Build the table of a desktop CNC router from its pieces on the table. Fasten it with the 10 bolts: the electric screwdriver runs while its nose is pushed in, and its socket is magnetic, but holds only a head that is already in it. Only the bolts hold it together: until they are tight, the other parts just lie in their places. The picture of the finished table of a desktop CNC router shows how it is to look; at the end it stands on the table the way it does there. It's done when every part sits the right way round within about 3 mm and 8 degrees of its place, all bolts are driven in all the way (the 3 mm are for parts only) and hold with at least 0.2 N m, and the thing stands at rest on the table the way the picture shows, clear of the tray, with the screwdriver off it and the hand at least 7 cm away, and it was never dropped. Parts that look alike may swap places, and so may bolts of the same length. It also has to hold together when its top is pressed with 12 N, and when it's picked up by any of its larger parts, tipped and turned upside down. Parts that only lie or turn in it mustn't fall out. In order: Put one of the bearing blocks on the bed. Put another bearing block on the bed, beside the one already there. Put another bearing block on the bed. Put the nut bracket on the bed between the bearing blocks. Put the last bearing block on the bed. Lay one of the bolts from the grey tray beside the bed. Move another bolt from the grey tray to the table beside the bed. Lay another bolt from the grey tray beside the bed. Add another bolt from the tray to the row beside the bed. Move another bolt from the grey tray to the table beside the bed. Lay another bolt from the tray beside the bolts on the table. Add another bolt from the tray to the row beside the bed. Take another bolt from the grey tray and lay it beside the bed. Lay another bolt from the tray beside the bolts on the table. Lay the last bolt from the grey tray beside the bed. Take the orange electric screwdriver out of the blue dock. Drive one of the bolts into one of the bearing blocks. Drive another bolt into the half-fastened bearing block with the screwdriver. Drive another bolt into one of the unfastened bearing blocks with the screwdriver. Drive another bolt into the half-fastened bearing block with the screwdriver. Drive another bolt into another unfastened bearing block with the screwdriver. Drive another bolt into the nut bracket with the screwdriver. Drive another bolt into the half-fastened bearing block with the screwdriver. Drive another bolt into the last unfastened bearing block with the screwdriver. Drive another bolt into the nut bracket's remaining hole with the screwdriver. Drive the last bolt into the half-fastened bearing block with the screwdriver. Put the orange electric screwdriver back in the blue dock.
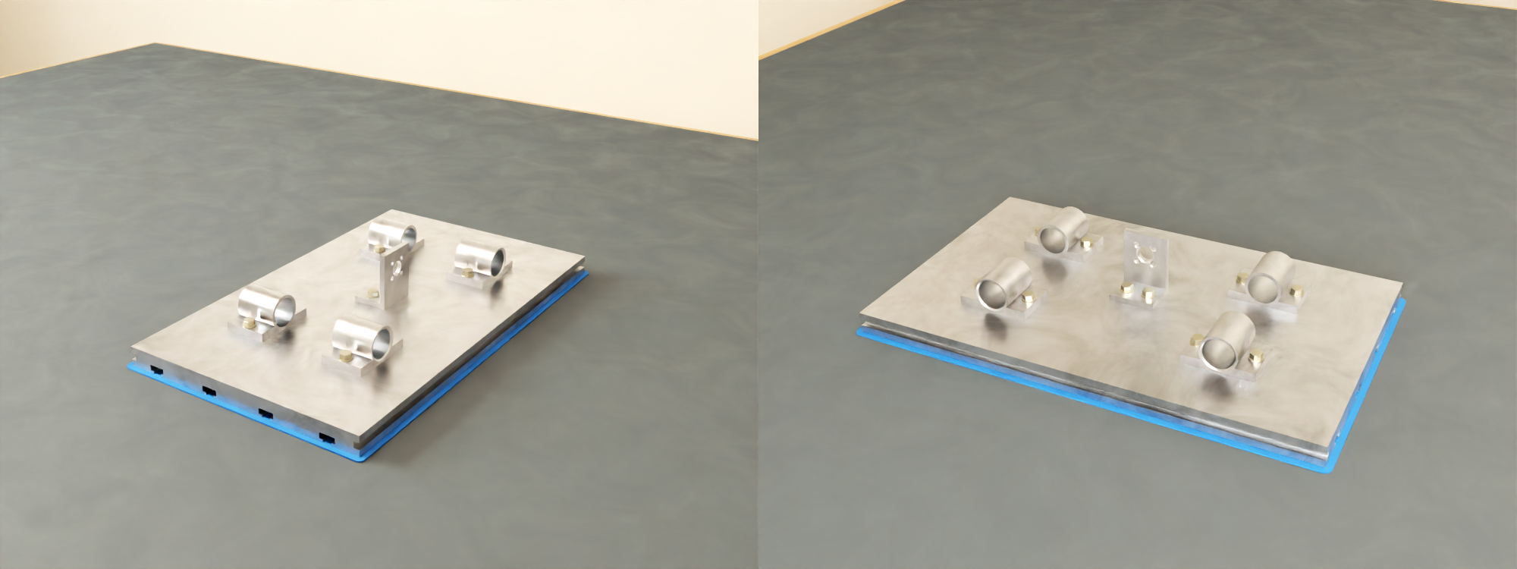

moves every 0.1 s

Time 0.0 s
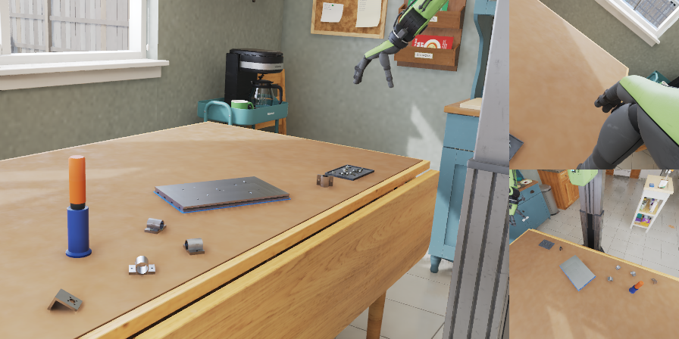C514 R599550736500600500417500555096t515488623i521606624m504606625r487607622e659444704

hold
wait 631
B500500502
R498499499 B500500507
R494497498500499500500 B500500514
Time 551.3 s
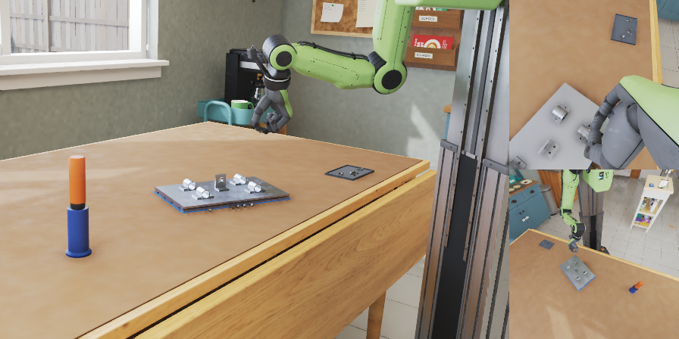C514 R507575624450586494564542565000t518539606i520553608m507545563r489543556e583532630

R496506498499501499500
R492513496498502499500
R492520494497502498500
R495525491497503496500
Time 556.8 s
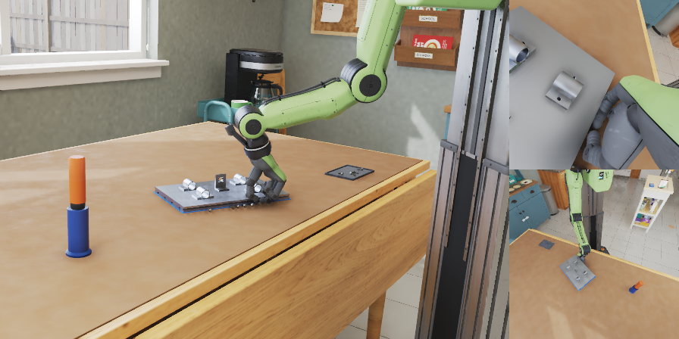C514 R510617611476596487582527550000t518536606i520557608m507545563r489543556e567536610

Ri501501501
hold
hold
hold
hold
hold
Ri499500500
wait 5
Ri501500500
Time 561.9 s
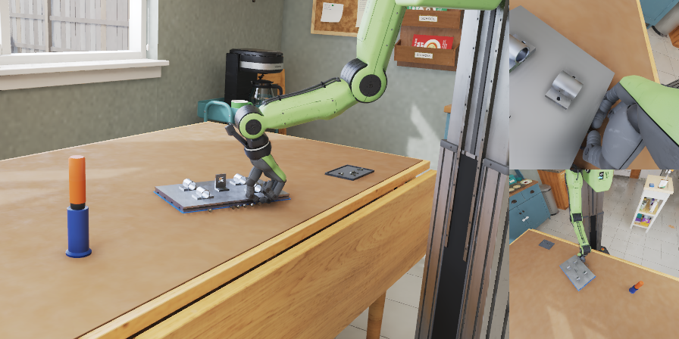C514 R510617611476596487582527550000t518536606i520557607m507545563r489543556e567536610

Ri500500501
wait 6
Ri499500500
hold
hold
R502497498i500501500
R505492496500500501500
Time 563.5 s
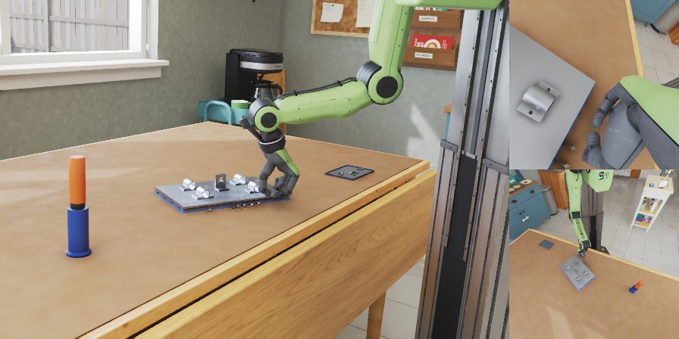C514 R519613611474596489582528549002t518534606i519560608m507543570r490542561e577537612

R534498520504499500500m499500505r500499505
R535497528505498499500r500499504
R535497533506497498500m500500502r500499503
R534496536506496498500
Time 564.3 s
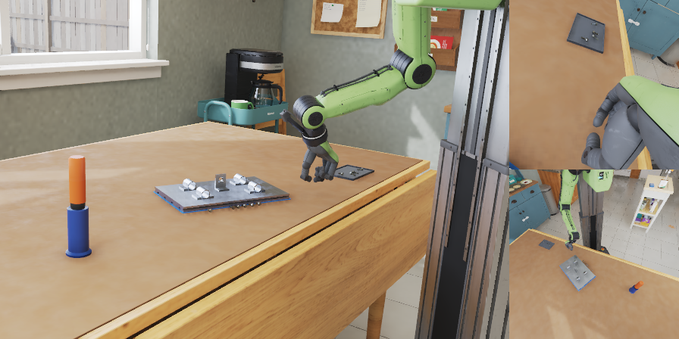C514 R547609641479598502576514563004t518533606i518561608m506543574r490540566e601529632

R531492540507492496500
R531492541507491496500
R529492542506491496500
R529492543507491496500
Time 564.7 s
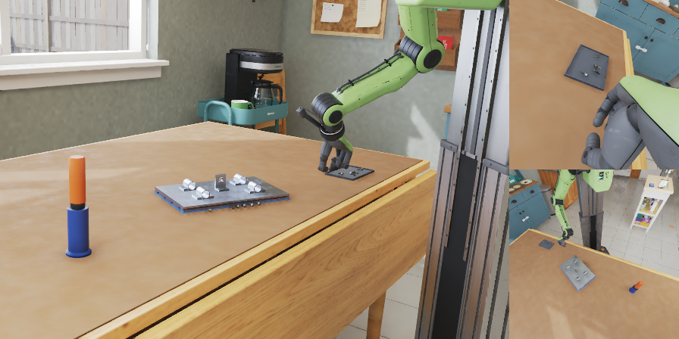C514 R559606659484598510568504574004t518533606i518561608m506543574r490540566e609519645

R527492544506491496500
R526493543506492496500
R525496541505493497500
R525500540504495498500
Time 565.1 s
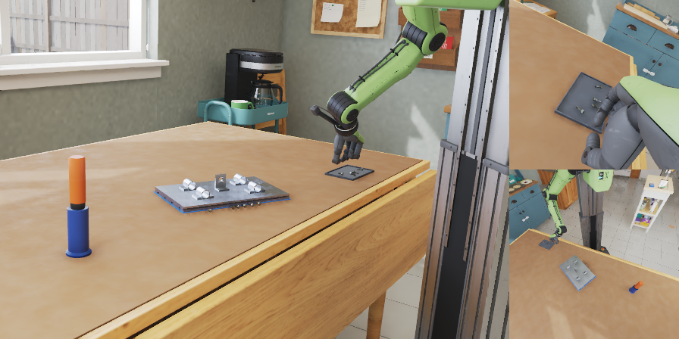C514 R569604676487598515559495580004t518533606i518561608m506543574r490540566e613509655

R524505536503499500500
R524510530502502502500
R522514521501505504500
R518516512500507505500
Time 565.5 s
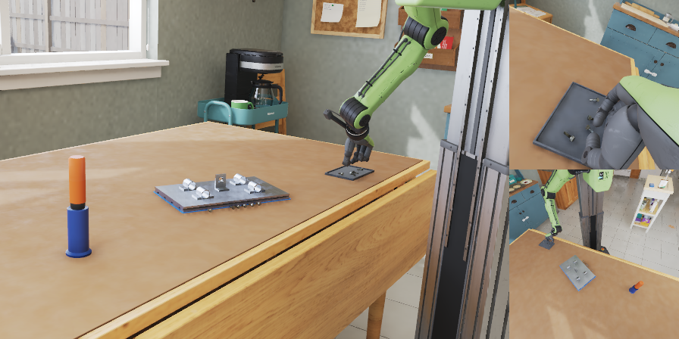C514 R579609690484597519562495578004t518533606i518561608m506543574r490540566e614505658

R513516504500508506500
R510513500500507505500
R506509499500504503500
R503504499
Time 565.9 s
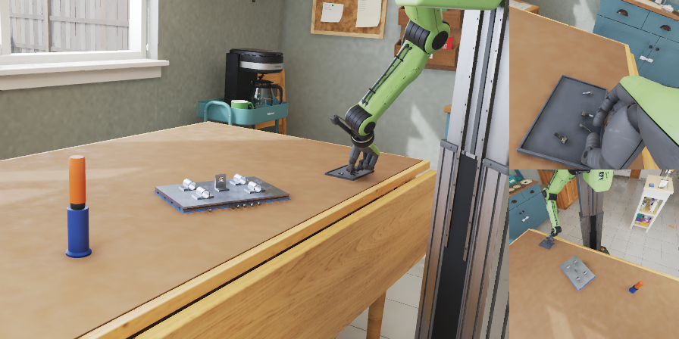C514 R582614691480596519568500573004t518533606i518561608m506543574r490540566e614508655

hold
R500500500500500500500
hold
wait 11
R500502503
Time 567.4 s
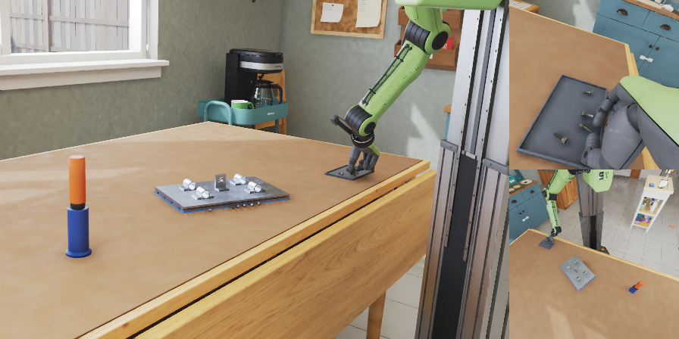C514 R583614691480596519568500573004t518533606i518561608m506543574r490540566e614508655

R499504508501500500500
R498505509
R499505507
R499505503
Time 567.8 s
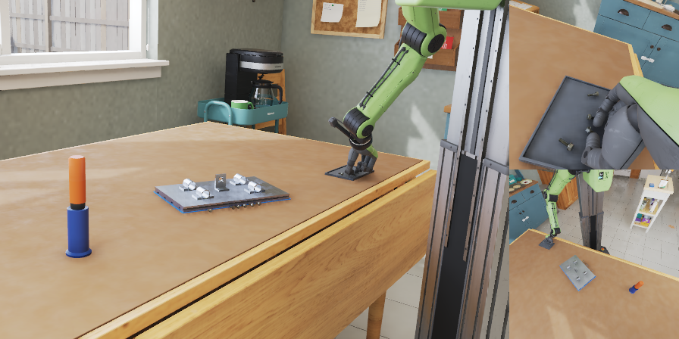C514 R582617694480596520568499573004t518533606i518561608m506543574r490540566e612509655

R500504500
R501503500500500500500
R500503500
hold
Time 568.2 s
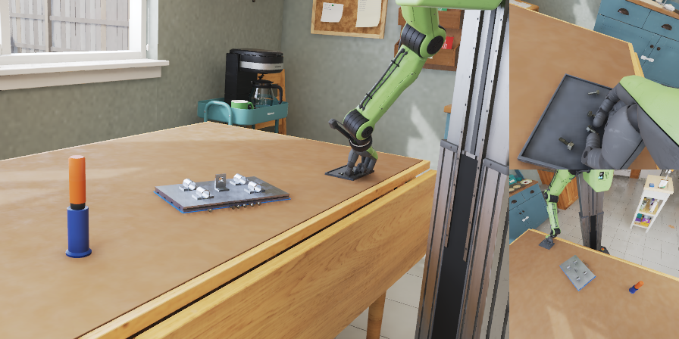C514 R582618694480596520569499573003t518533606i519560607m506543574r490540566e611511654

Ri499501501
hold
Ri499502501
hold
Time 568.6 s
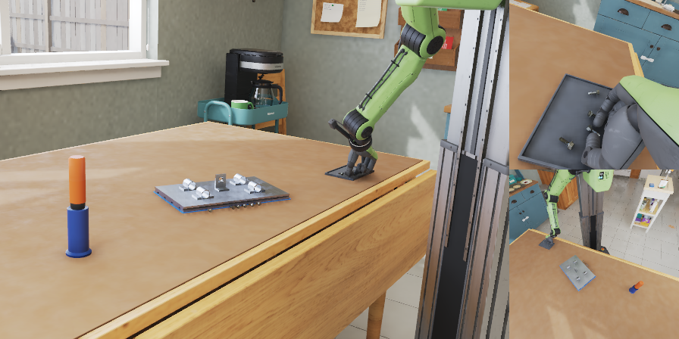C514 R582618694480596520569499573003t518533606i518560607m506543574r490540566e611511654

hold
Rt500502500i500499501
Rt499505501i500496501
R499500500
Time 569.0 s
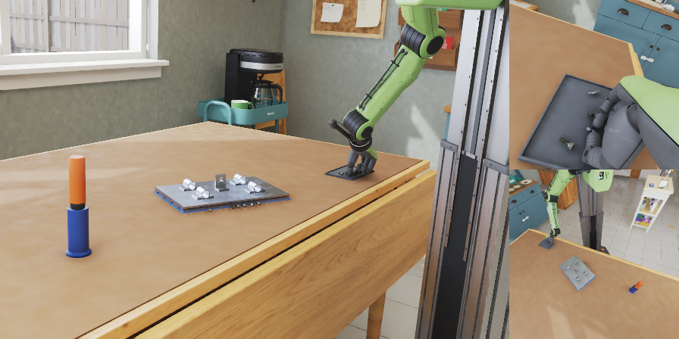C514 R582618694480596520569499573000t517536606i518558608m506543574r490540566e611511654

Rt500503500i501496500
Rt500502500i500495500
Ri500495500
Rt500502500i500496500
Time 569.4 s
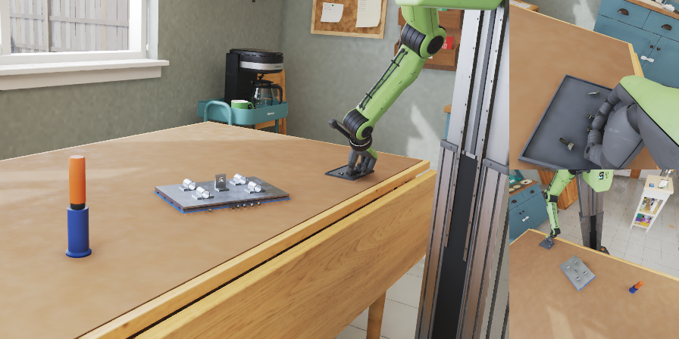C514 R582618694480596520568499573000t517538607i519553608m506543574r490540566e611510654

Rt500504500
Rt500501499
Rt501503497i501496497m500500498r500501498
Rt501504497i501495497m500500497r500500497
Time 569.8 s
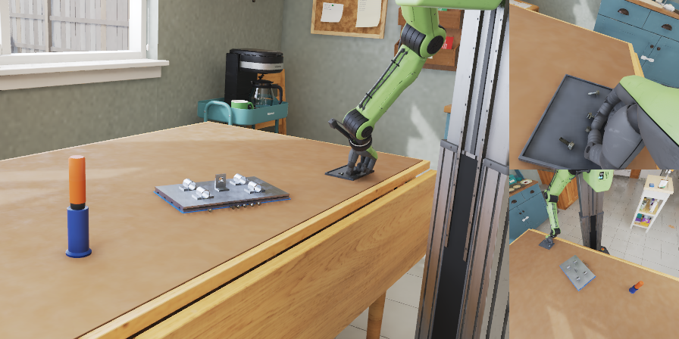C514 R582618694480596520568499573000t517539607i519553608m506543573r490540566e611510654

R500499500i501495497m500500497
R500497500m500500497r500500497
R500493500m500500497r500500497
R500490499501500500500m500500497
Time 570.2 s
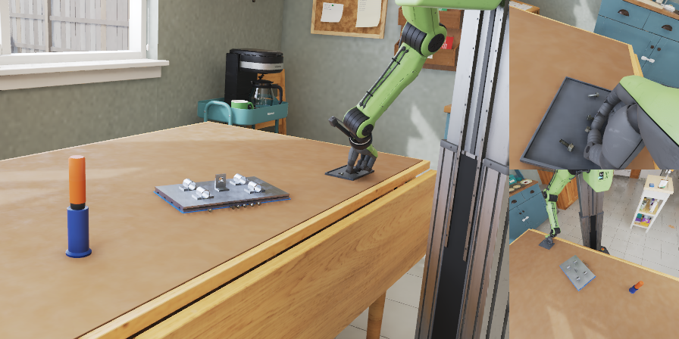C514 R582616694480596520568499573000t518539606i519553608m506543569r490540561e612509655

R500492499m500500497r500500497
Rm500500497
Rm500500497r500501497
Rm500500497
Rm500501498r500501498
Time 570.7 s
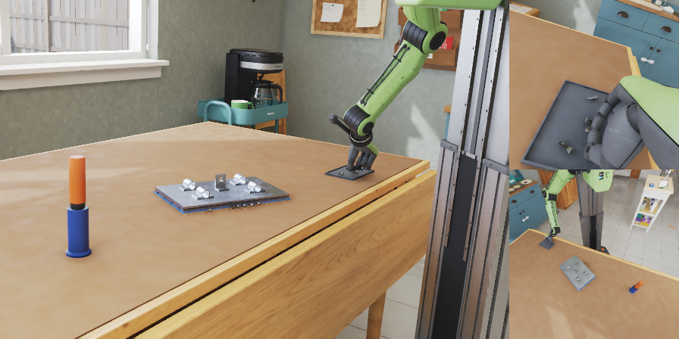C514 R582614694479596521568499573000t518539606i519553608m506544564r490541557e613508656

Rr500501498
Rm500501499
Rm500501499r500501499
hold
Rr500501500
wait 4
Rt500505498
hold
hold
R500500500500499500500
R499499501499498500500
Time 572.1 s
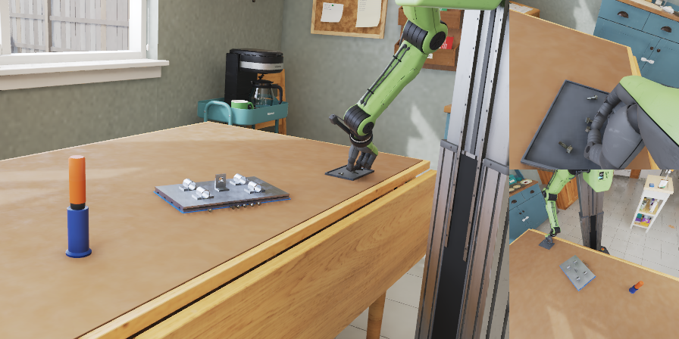C514 R582614694479596520568499573000t518539607i519553608m506545563r490543556e613508656

R497498501499497500500
R494498501498495501500
R491497501497492501500
R488496502497490501500i501495497
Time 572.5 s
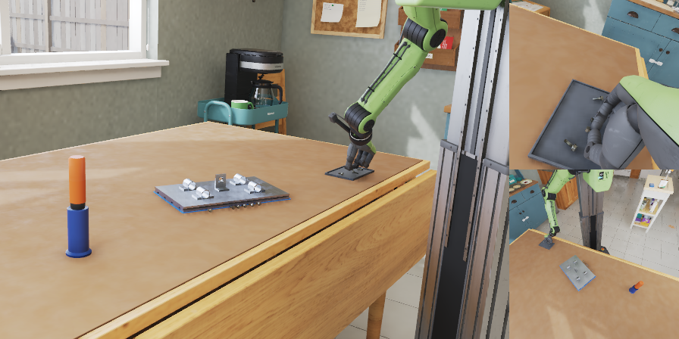C514 R579613694477596516562501578000t518539607i519553608m506545563r490543556e613506658

R485495501496488501500
R482493500496486501500
R478491500496485501500
R475491499496483501500
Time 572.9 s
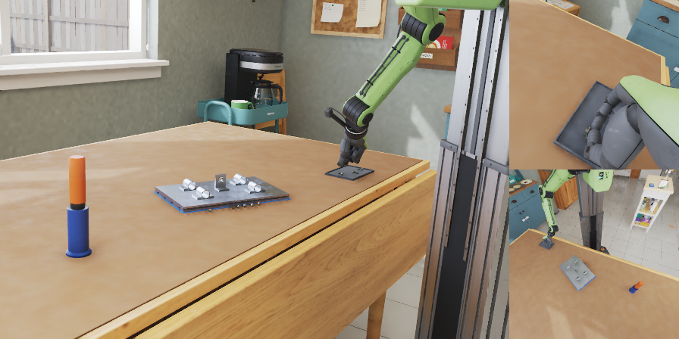C514 R573611694475596507548506588000t518539607i519553608m506545563r490543556e612502662

R473490498496482501500
R471489496496482502500
R471489494496482502500
R471488493497482501500
